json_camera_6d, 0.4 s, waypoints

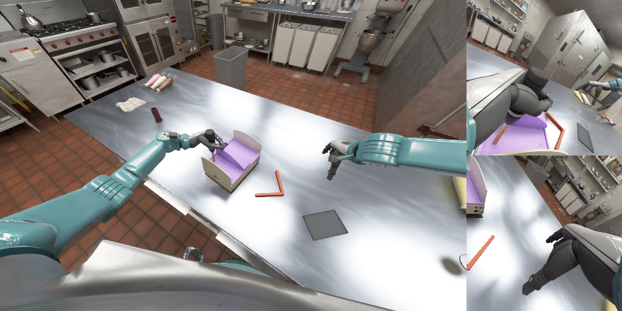R 347 29 574, 0 63 78, 19 -76 61, 71, tips 15 -12 123, 15 106 124, 7 43 74. L -42 -37 625, 85 51 -13, -50 71 -50, 0, tips 15 -44 122, 21 -48 125, 5 -39 121. Base. Head 11 51. Camera 675, 0 -63 -78
{"right": {"position": [0.347, 0.029, 0.574], "rotation": [-0.981, -0.151, 0.120, 0.192, -0.765, 0.615], "gripper": 0.071, "thumb": [0.015, -0.012, 0.123], "index": [0.015, 0.106, 0.124], "middle": [0.007, 0.043, 0.074]}, "left": {"position": [-0.042, -0.037, 0.625], "rotation": [0.164, -0.488, -0.857, -0.497, 0.710, -0.499], "gripper": 0.000, "thumb": [0.015, -0.044, 0.122], "index": [0.021, -0.048, 0.125], "middle": [0.005, -0.039, 0.121]}, "base": [0.000, 0.000, 0.000], "head": [0.197, 0.892]}

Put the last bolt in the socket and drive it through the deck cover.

{"right": {"position": [0.347, 0.029, 0.574], "rotation": [-0.981, -0.150, 0.120, 0.192, -0.765, 0.615], "gripper": 0.071, "thumb": [0.015, -0.012, 0.123], "index": [0.015, 0.105, 0.124], "middle": [0.007, 0.043, 0.074]}, "left": {"position": [-0.043, -0.032, 0.629], "rotation": [0.154, -0.495, -0.855, -0.504, 0.705, -0.499], "gripper": 0.000, "thumb": [0.028, -0.075, 0.104], "index": [0.017, -0.014, 0.101], "middle": [0.005, -0.033, 0.117]}, "base": [0.000, 0.000, 0.000], "head": [0.197, 0.892]}
